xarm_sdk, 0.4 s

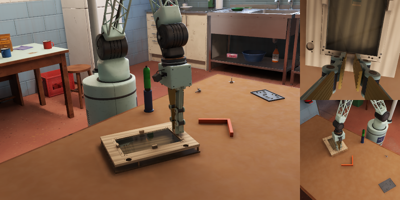R 141 -652 62, 1 -8 -100, -4 100 -8, 17. Base. Camera -254 -1656 574, 26 90 -35, 95 -30 -5
arm.set_servo_cartesian([141.5, -652.1, 62.0, -175.4, 0.1, -177.5])
arm.set_gripper_position(81)
base.move(0.0, 0.0, 0.0)

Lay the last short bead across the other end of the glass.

arm.set_servo_cartesian([142.8, -651.8, 61.1, -176.4, 0.2, -179.3])
arm.set_gripper_position(0)
base.move(0.1, 0.1, 0.0)
